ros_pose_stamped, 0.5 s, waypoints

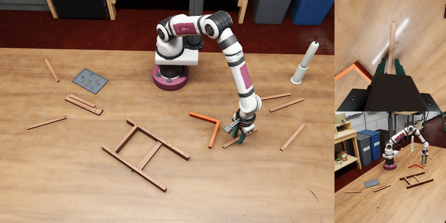R 325 288 20, 0 0 -100, 84 54 0, 26. Camera 903 62 1084, -55 -5 -84, -6 100 -3
pose: {position: {x: 0.3251, y: 0.2875, z: 0.0196}, orientation: {x: 0.478, y: 0.878, z: 0.001, w: 0.000}}
gripper: {position: 0.0259}

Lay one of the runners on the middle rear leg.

pose: {position: {x: 0.3247, y: 0.2877, z: 0.0139}, orientation: {x: 0.478, y: 0.878, z: 0.002, w: 0.000}}
gripper: {position: 0.0219}
